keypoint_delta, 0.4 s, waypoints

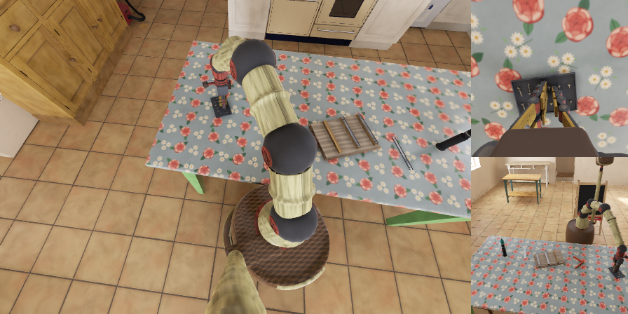R -67 846 705, 0 100 1, 19 1 -98, 11. Base. Camera 1631, 0 92 40, 100 0 0

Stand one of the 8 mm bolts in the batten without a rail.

R501506500 B500500500
